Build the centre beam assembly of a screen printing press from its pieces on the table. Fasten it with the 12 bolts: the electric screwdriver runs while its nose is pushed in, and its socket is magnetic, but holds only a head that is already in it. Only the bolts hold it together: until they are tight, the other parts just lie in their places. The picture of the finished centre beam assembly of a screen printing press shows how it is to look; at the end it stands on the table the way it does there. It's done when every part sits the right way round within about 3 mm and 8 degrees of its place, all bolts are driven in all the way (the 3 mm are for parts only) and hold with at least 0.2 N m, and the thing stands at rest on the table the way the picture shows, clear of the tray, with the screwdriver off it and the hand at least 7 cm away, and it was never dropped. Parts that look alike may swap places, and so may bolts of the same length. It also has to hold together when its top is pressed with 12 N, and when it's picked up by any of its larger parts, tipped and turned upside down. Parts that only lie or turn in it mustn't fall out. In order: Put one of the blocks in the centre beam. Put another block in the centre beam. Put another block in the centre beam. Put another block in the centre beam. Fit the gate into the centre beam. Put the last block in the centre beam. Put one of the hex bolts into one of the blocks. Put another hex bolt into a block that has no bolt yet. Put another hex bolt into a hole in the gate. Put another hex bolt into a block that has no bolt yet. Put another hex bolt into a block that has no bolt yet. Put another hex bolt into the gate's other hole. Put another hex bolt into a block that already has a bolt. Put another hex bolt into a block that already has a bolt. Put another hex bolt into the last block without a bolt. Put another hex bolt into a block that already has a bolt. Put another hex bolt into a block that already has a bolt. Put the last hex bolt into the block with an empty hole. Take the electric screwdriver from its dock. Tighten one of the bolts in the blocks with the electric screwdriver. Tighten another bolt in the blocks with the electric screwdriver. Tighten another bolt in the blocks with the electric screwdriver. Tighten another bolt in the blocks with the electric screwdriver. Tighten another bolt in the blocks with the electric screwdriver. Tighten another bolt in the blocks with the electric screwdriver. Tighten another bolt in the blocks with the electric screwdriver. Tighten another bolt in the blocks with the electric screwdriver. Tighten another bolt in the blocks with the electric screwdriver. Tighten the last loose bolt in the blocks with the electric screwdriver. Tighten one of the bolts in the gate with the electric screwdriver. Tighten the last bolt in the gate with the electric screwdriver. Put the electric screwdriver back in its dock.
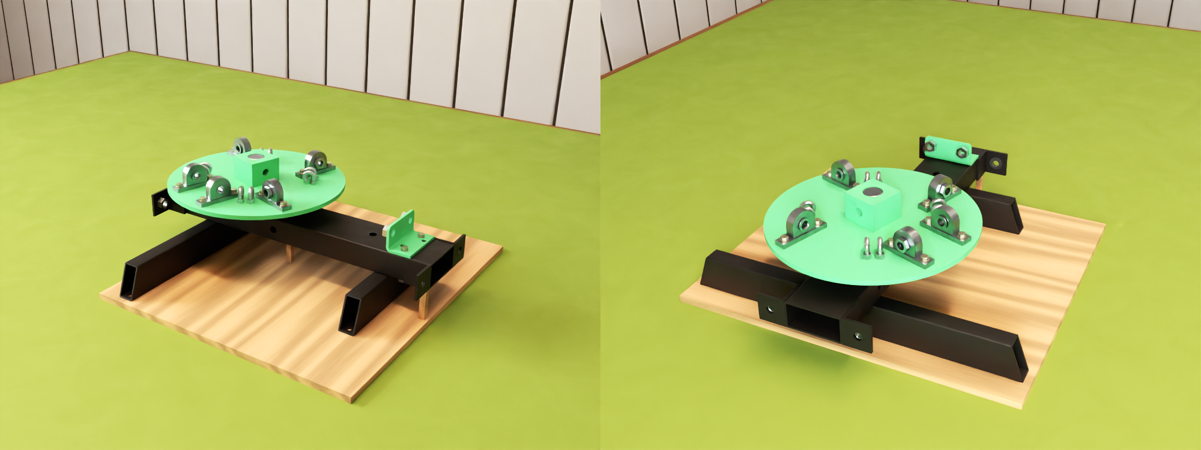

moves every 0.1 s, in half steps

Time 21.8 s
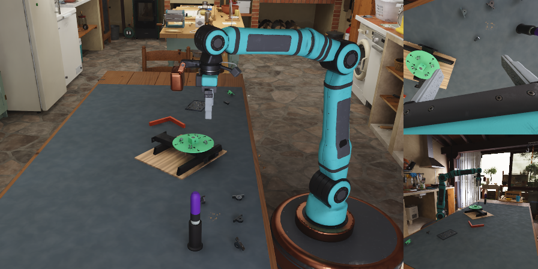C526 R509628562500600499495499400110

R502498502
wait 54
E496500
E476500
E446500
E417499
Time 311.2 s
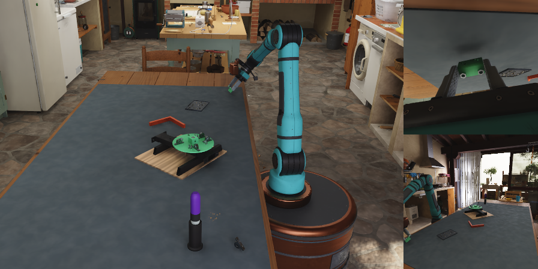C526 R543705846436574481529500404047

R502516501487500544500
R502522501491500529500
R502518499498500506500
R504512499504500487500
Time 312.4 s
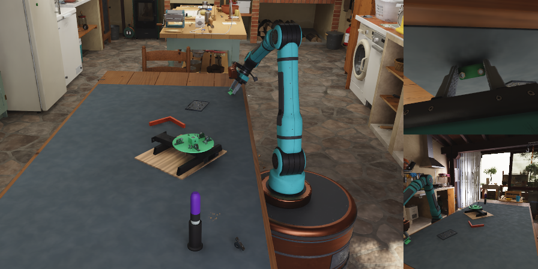C526 R545710847451586486529500404047

R504504499511500462500
R504504499513500462500
R504504499513500462500
R504504499513500462500
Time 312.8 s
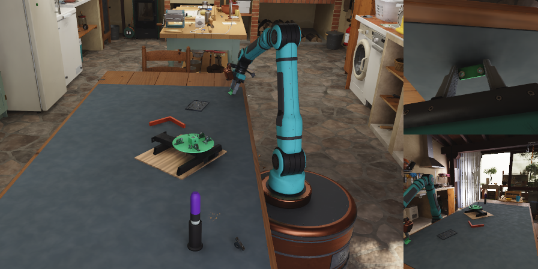C526 R545711847471595492529500404047

R502504499509500471500
R501502498505500483500
hold
hold
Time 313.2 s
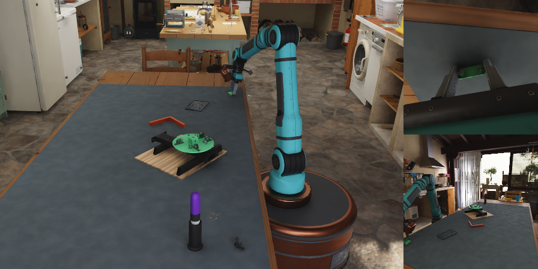C526 R546712847484599495529500404047

hold
hold
hold
hold
R501500498
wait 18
R501500498500500500490
R497492489
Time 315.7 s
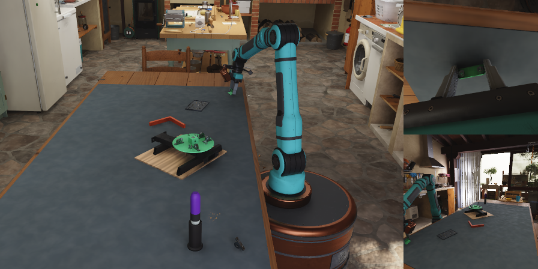C526 R546712847484599495529500404047

R494482477500502500500
R484474456499506502500
R474470434499510504500
R463472410498514506500
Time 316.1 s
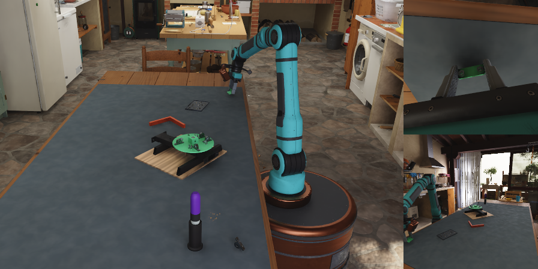C526 R543709841483599496527500404046

R457474393498518506500
R453476381499520504500
R452476377499520504500
R450476376499518504500
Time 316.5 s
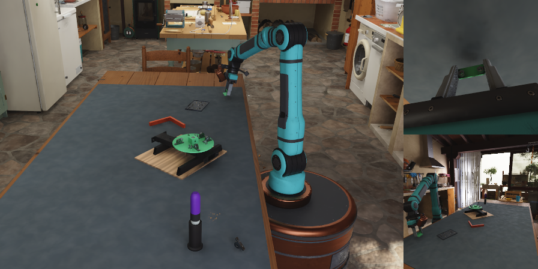C526 R536705823481598497516501401046

R449478376499518506500
R448478378499518506500
R449482378499518506500
R448482377500516506500
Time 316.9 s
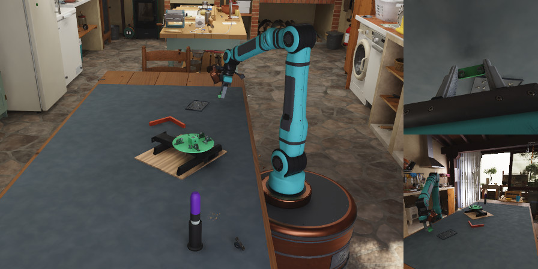C526 R527702804478598500506501400046

R447484375500516506500
R446482372500516506500
R445484373500516504500
R446482375498516504500
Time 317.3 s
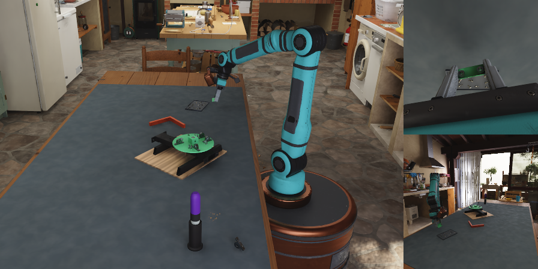C526 R518700783476597502497501400046

R447482374498516504500
R446484373498516506500
R445488372501516506500
R446488373501516506500
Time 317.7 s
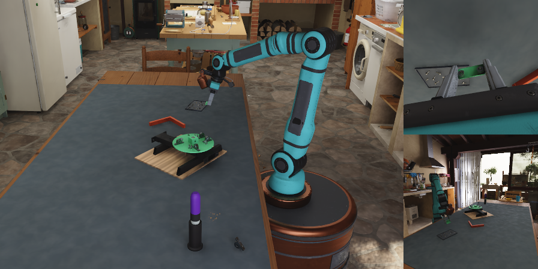C526 R509698763474597504487501401046

R447488374499516504500
R448486375499516504500
R445488376499516504500
R446488374501516504500
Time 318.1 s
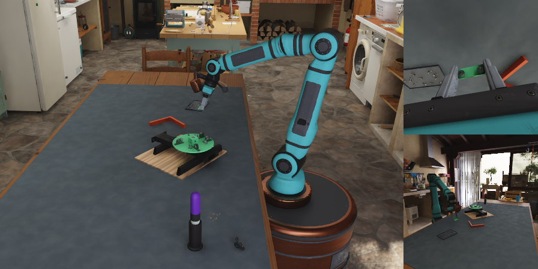C526 R500696743473596507478501402046

R447488375499516506500
R448486375500516506500
R447486378499516504500
R445486377499516504500
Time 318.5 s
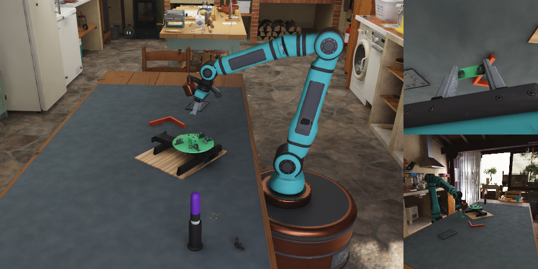C526 R492695723471595510469501405046

R444488377499516504500
R445488377499516504500
R446488377501516504500
R447490377502518504500
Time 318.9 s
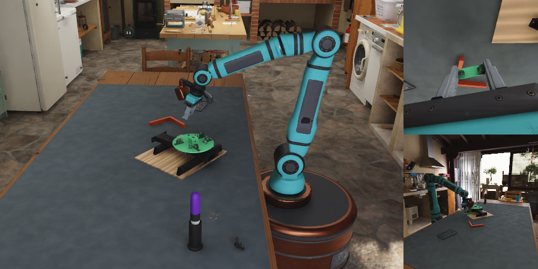C526 R483693703471595513460501408046

R449490374502518504500
R449492374500518504500
R448494374500518504500
R449494375500518504500
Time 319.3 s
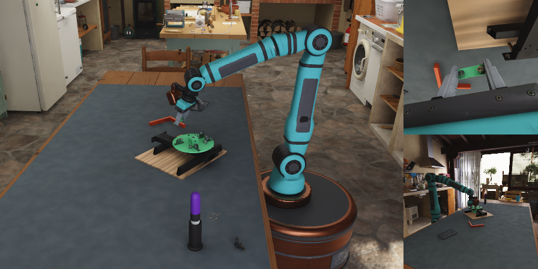C526 R475692683471594517451501413046

R447494376500518504500
R451494385502518503500
R453494394502518503500
R463500417501514502500
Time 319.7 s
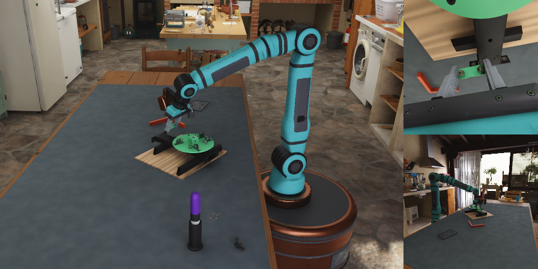C526 R466692664471593522442501419046

R474508440
R485510466498504501500
R493510485
hold
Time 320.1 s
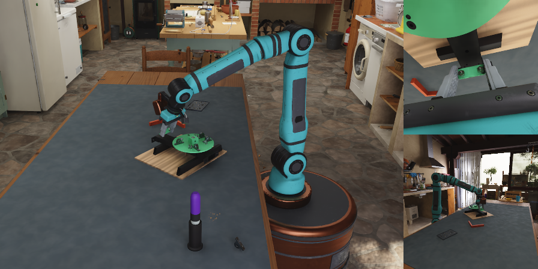C526 R463693656471593523439500421046

R500502500
hold
hold
hold
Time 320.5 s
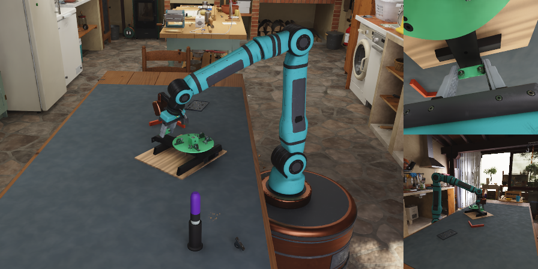C526 R462694656471593522439500421046

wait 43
R499500506
R496504511
R497510512
R499514508
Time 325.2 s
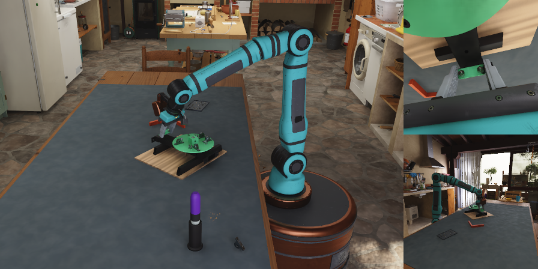C526 R462695657471593522439500421046

R501512504
R501508502
R501504502
R501502502
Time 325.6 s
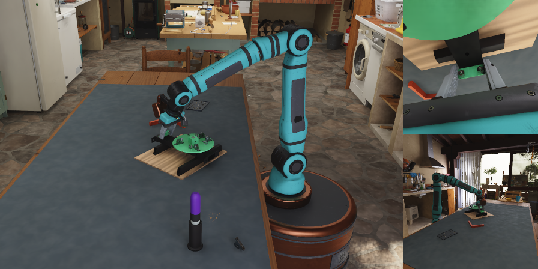C526 R462697657471593522439500421046

R503502500
R503502500
hold
hold
R503502500500500497500
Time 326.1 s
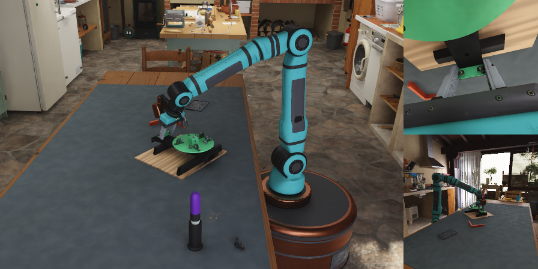C526 R462697657471593522439500421046

hold
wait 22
R501500502
R503498500
R503494500
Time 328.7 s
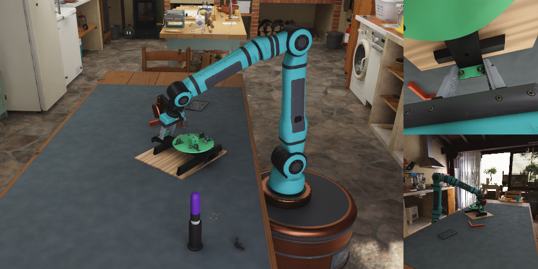C526 R462697657472593522439501421046

hold
R501496502
R501498502
R501500502
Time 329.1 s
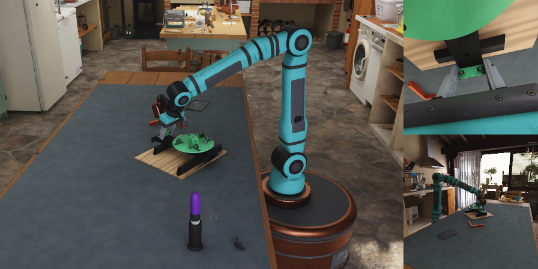C526 R462697657472593522439501421046

R503502500
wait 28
R501500502
R501498502
R501496502
hold
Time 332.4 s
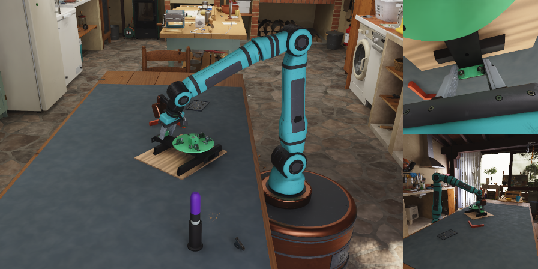C526 R462697657472593523439501421046

R501498502
R501498502500502500500
R501500502
R501502502
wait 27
R501498502
R501496502
hold
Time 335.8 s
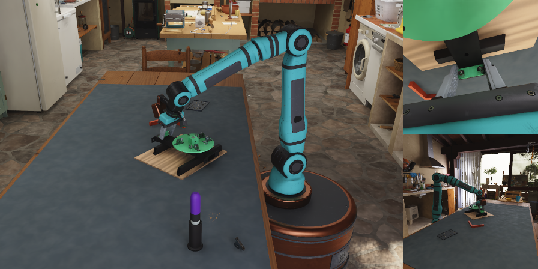C526 R461697657472593523438501422046

R501498502
hold
R501500502
R501502502
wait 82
R501502502500500500515
R501502502500500500506
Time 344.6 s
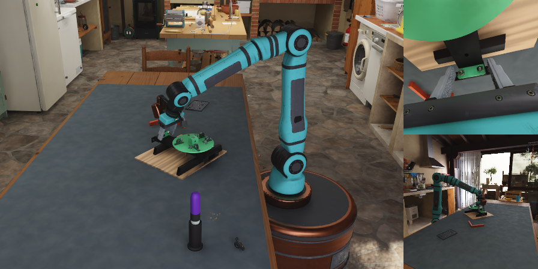C526 R461698657473593523438501422059

hold
R501498502
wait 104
R503496500
R503480500
